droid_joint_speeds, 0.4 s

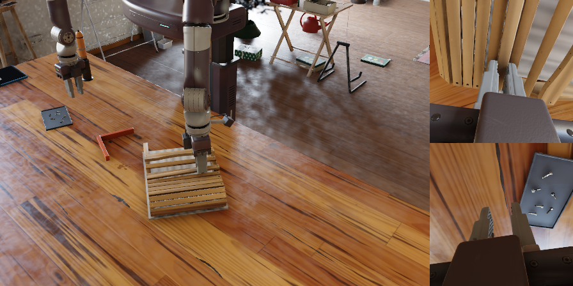R joints 4 43 46 90 -3 1 -91, 370 -212 91, 0 0 -100, 100 -1 0, 28. L joints 38 49 49 61 -7 22 -68, 368 443 87, -4 3 -100, -59 -81 0, 13. Torso joints 839. Base. Camera 1026 1089 825, -60 -55 -58, -67 74 0

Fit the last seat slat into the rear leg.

[0.00, -0.01, 0.01, -0.01, -0.02, 0.00, 0.02, 0.71, -0.01, 0.06, -0.01, -0.04, -0.04, -0.01, 0.04, 1.00, 0.000, 0.000, 0.000, 0.000]
